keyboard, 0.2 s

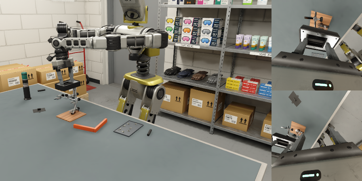R -437 321 1436, 0 100 0, -6 0 100, 84. L -373 380 1233, 15 98 -10, 56 0 83, 62. Base. Camera 595, 1 33 94, 100 -2 0

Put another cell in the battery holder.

L> z7
